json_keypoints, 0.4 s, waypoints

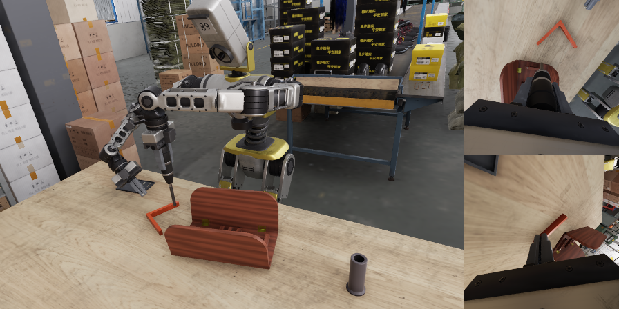R 417 -252 822, -1 70 -72, -71 50 50, 2. L 480 -14 1033, -1 1 -100, -98 -21 1, 38. Base. Camera 1087 664 1462, -74 -52 -43, -53 84 -10
{"right": {"points": [418.5, -335.5, 908.6, 424.5, -257.4, 817.0, 409.0, -246.6, 827.8]}, "left": {"points": [481.1, -15.0, 1153.5, 451.9, -20.1, 1033.7, 508.1, -7.8, 1033.3]}, "base": [0.0, 0.0, 0.000]}

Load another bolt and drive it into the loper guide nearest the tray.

{"right": {"points": [453.9, -270.2, 881.1, 461.0, -161.3, 830.2, 442.4, -158.6, 837.3]}, "left": {"points": [488.6, -46.4, 1168.8, 478.7, -46.2, 1048.8, 498.7, -45.7, 1048.8]}}
